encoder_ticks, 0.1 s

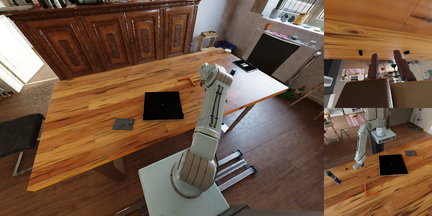R joints 48 69 21 54 -66 89 -72, 529 -463 84, -32 -15 -93, 41 -91 0, 33. Torso joints 523. Base. Camera 11 155 746, 59 -25 -77, -39 -92 0
2589,2828,2288,2660,1297,3060,1227,33,523,0,0,2048

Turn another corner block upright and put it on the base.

2570,2848,2231,2626,1244,3088,1143,33,523,0,0,2048
